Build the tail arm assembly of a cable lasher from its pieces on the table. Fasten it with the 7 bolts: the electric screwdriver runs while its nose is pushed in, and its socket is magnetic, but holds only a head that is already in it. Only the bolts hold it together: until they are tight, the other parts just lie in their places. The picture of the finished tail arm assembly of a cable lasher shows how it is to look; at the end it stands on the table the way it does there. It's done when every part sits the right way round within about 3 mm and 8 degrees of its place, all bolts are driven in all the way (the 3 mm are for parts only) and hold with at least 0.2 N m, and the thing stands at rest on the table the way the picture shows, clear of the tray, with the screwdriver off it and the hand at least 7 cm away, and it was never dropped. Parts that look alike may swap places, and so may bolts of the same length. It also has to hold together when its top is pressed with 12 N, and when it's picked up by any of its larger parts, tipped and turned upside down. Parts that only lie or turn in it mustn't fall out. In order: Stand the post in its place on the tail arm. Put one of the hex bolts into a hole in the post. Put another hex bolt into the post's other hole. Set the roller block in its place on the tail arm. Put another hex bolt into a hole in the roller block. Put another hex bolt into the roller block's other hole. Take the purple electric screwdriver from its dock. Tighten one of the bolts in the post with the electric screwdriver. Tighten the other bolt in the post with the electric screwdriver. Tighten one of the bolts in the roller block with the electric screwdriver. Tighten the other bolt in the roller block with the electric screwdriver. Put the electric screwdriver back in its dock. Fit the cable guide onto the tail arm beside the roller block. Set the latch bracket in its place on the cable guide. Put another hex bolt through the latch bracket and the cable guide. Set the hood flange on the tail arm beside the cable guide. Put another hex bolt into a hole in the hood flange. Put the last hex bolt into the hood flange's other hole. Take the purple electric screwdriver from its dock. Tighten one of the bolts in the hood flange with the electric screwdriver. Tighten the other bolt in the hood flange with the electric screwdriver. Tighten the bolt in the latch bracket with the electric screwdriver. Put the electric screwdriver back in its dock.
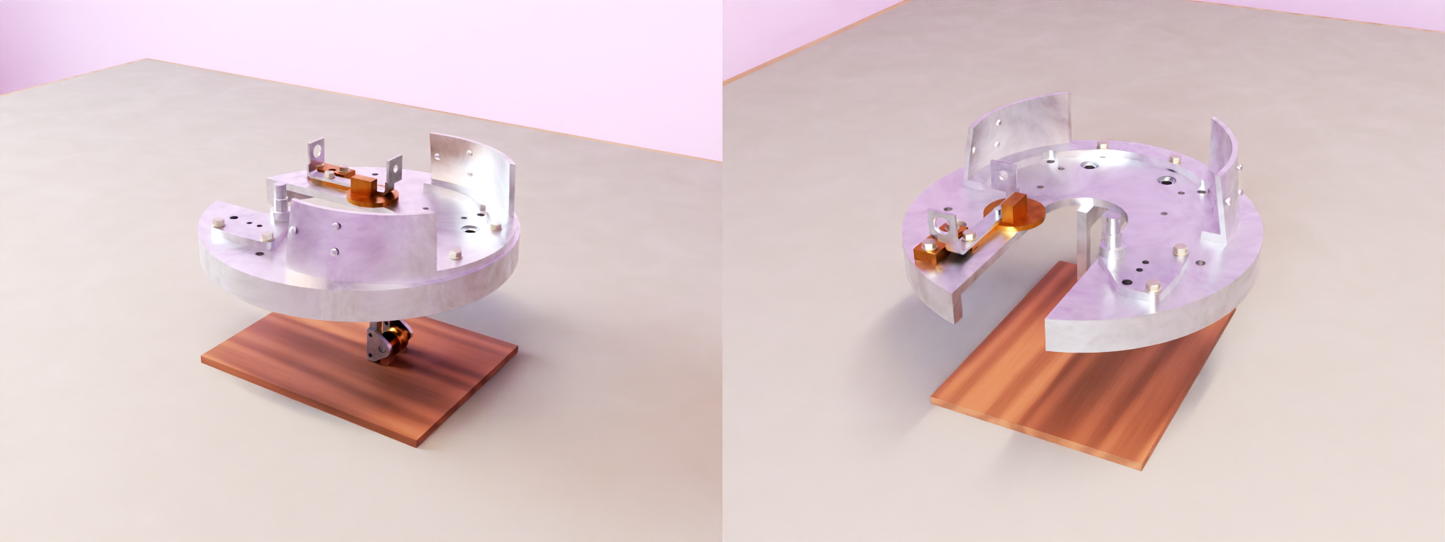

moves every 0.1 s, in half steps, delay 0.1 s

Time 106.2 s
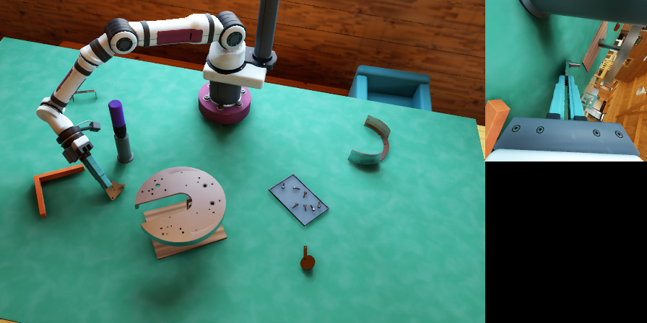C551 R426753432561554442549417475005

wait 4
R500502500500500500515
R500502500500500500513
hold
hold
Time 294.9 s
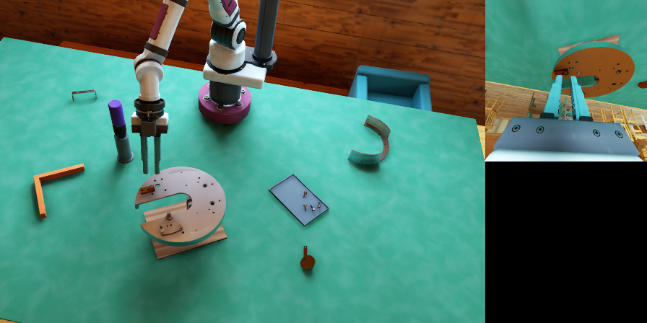C551 R460721421500589454600502503016

hold
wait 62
R508496501501496502500
R517490503503492505500
R528490505507486507500
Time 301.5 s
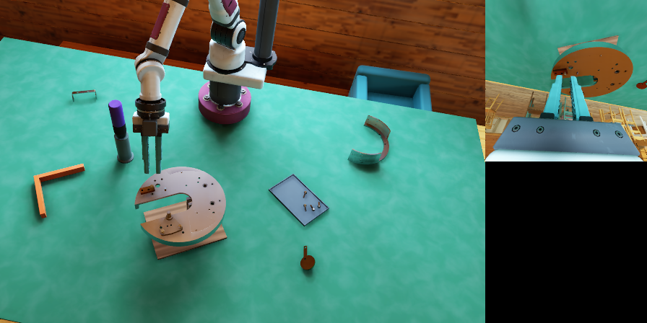C551 R461721422500589455600503505016

R542494507510478510500
R550500508511472512500
R556504509512470513500
R556506509513468515500
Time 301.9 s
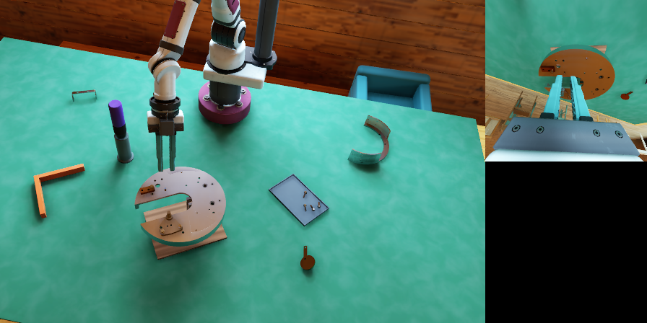C551 R472720424499593462596511525016

R556506509513468515500
R553508512512468516500
R551510513512468516500
R551510513512468516500
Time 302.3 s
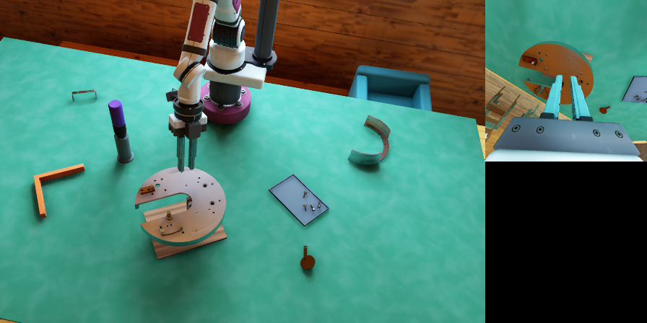C551 R484722426495595470586520548016

R551512513512468516500
R550512511509468516500
R550512511509468516500
R548512512510468517500
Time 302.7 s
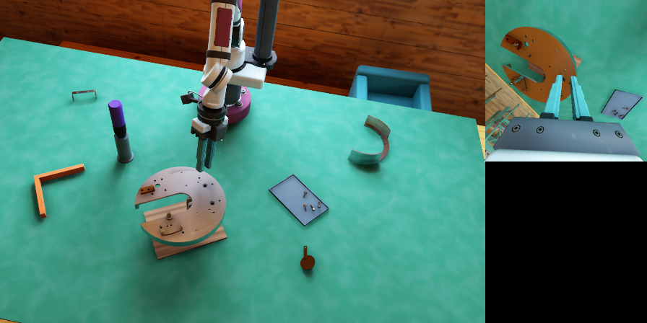C551 R495725429488596475569526568016

R545512512510468517500
R545512512507468517500
R544514510507468517500
R544514510507468517500
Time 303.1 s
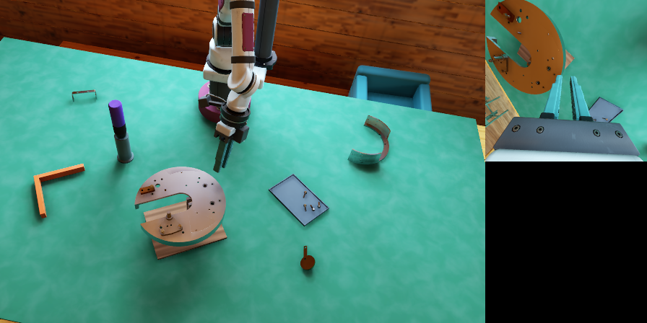C551 R504728432480595478547529584016

R544512510506468518500
R543512511506468518500
R543514509506468518500
R542514507506468518500
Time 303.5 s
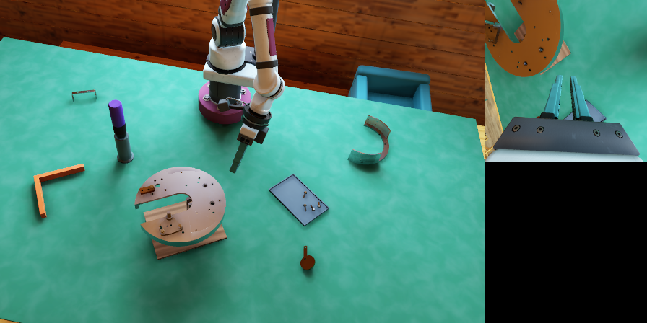C551 R512730434473593476524530592016

R542514507504468519500
R542514507504468519500
R542514507504468519500
R541514505503468518500
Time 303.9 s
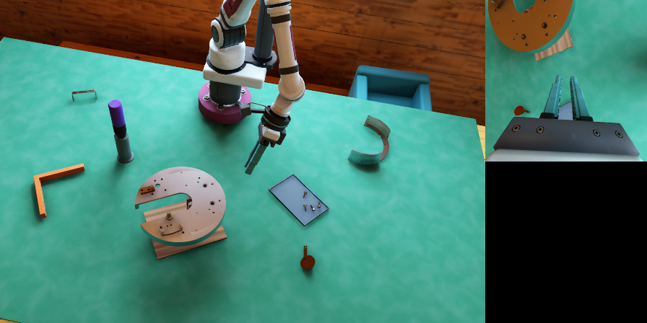C551 R521733436465589472497529596016

R543514506501468519500
R543514506501468519500
R543516506501468519500
R545516505501468519500
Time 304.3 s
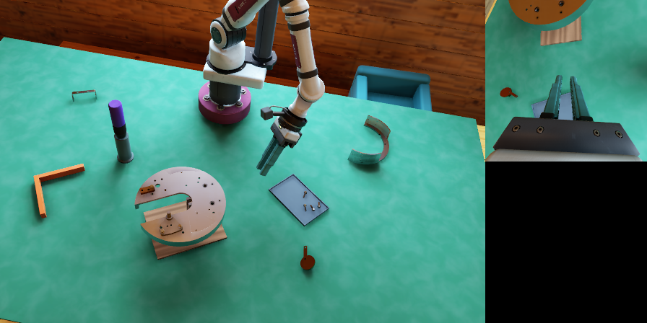C551 R531737438459583463467525591016

R545514505498468518500
R545516505498468518500
R546518506498468518500
R548518505498468518500
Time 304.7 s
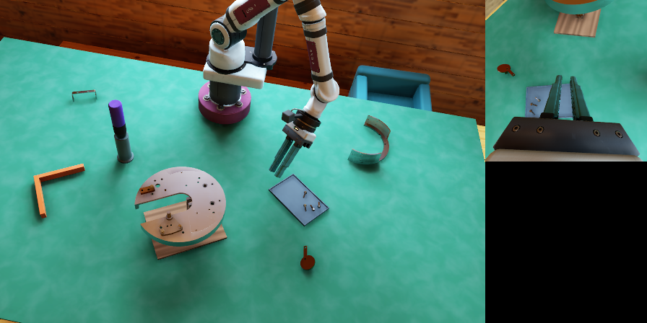C551 R541741439457576452444519580016

R550518504497468520500
R550520504497468520500
R552520504497468520500
R553520506497468520500
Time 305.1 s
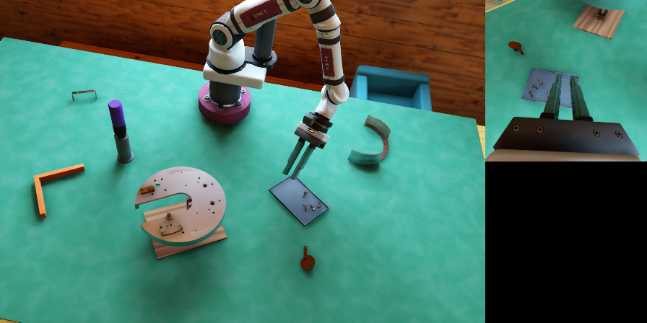C551 R551745440458568440424511564016

R553522506496468518500
R549522507494470516500
R542522507495476513500
R532522504497482510500
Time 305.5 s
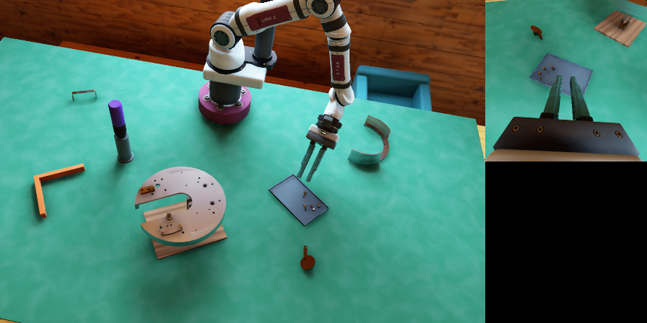C551 R560749442463561430413503549016

R521520502499488506500
R511514502500492503500
hold
hold
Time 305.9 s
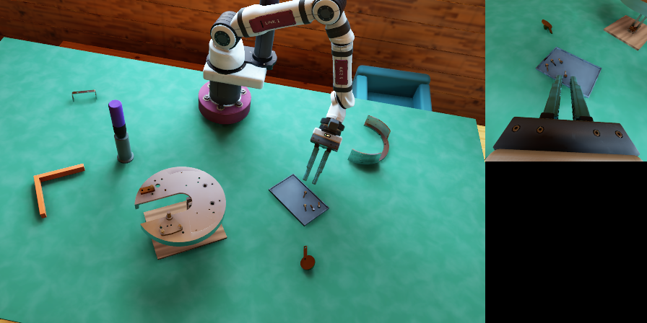C551 R564752442466559427409499541016

R500500500
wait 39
R498504494500498500500
R494514482500492500500
R491522474500488500500
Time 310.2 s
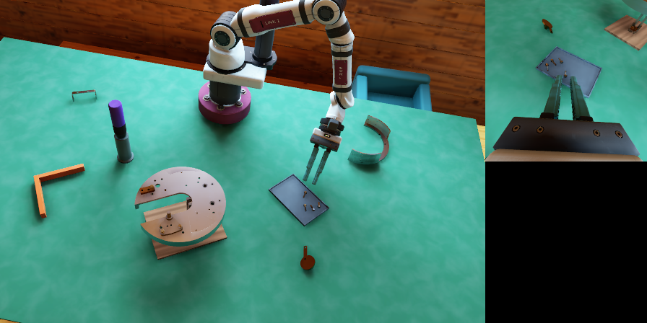C551 R563753441467559426408499540016

R491520474
R492516481500496500500
R496510488
R497506492
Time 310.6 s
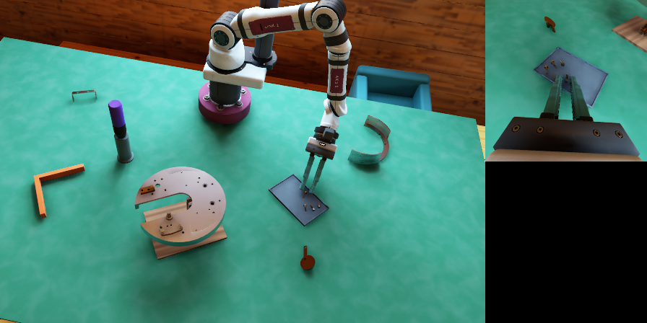C551 R562757436471559425407499536016

R498506494
R498506494
hold
R498506497502498499484
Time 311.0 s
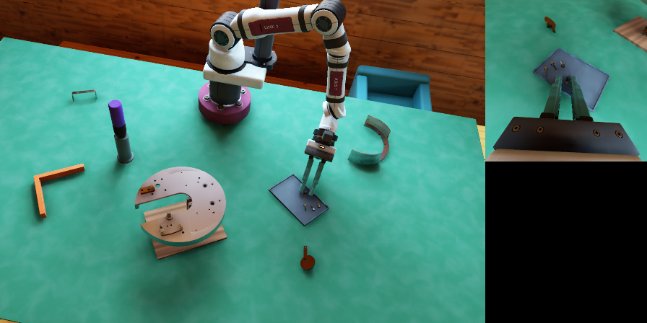C551 R561757435471559424407499535016

R497506500
hold
hold
hold
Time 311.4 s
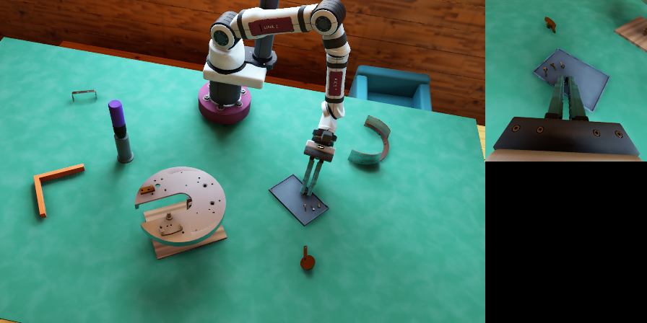C551 R561757435472559424406500535008

hold
R500502500
R500492500
R500480500
R500470500
R500472500
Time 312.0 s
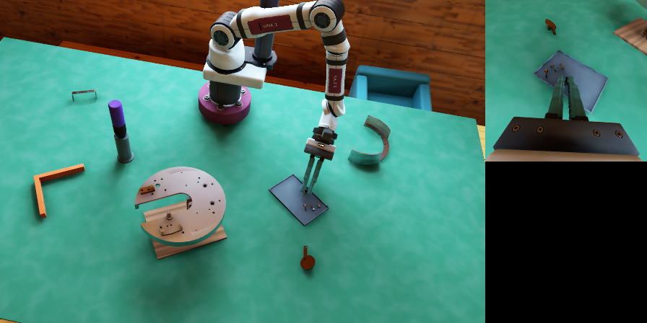C551 R561754435472560425406500534007

R500484500
hold
hold
hold
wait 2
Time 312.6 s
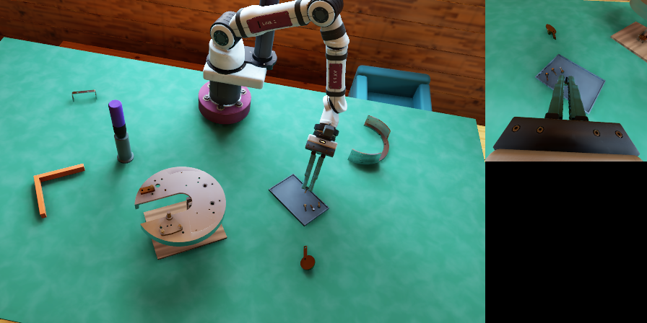C551 R561752435472559425406500535007

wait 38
R493488500502502499500
R484472499503506498500
R467462494509512496500
R445458492514518492500
R433460492519524489500
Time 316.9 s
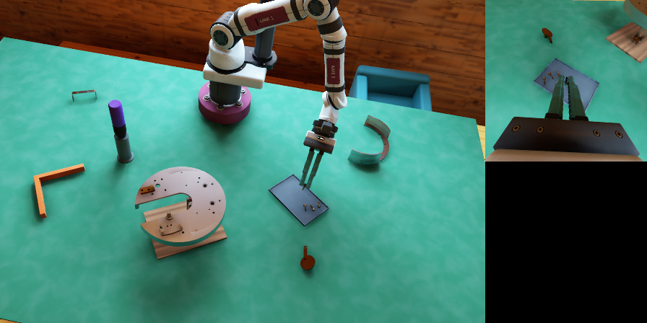C551 R556746434470564429408501540007

R425462492522526487500
R425466492523528484500
R425468492521528485500
R428472492521528485500
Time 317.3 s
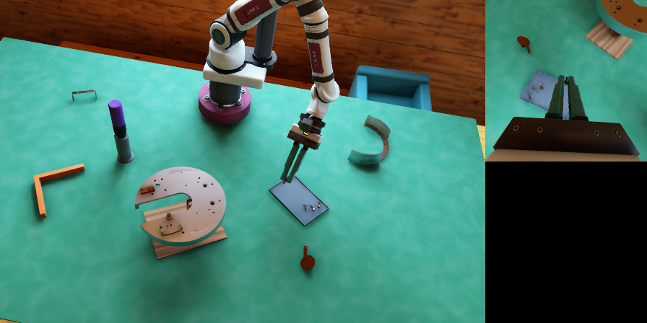C551 R541738433467578447418503556007

R430474491520528483500
R430474491519528482500
R433474492519528482500
R434476490518526480500
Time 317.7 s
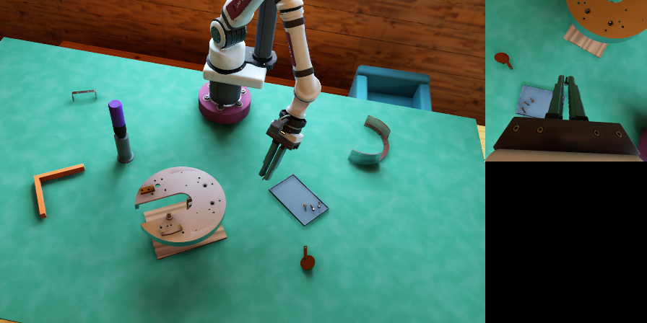C551 R528733431469588463429504570007

R435476488518526480500
R435478488517528478500
R433478489517528478500
R432480487514528478500
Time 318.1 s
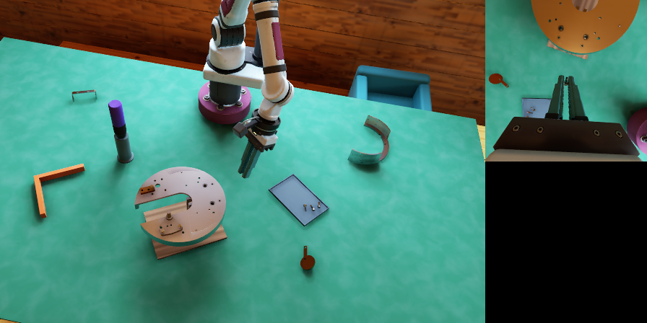C551 R514727428479596481445504583007

R432484487514526478500
R432486487511526477500
R431484486511526477500
R428484485511528477500
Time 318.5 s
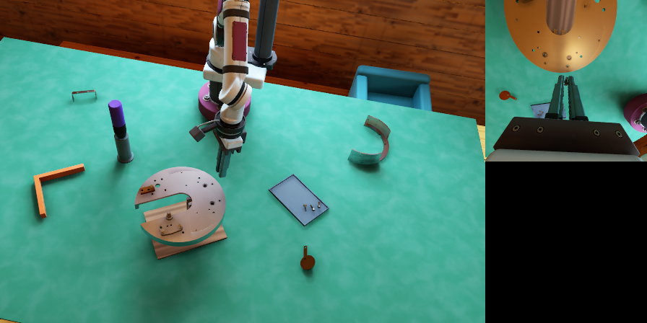C551 R498723425496600494466504594007

R427486484510528476500
R425488485507526475500
R422490484507526475500
R420492484507526475500
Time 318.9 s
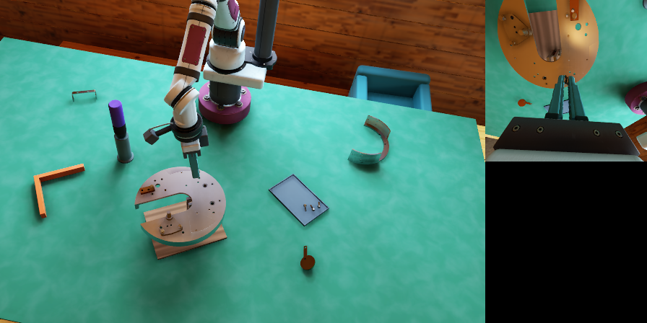C551 R483719421515599500485502599008

R420494484504526475500
R415498484503526473500
R412504484501528474500
R422518487502524479500
